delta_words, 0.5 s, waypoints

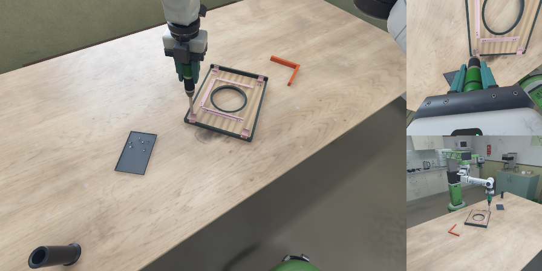R -40 351 404, 0 100 1, 98 0 -21, 31. Base. Head -31 59. Camera 547, 0 86 51, 100 0 0

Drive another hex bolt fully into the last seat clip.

R right 1 down 2 close 30 B500500500
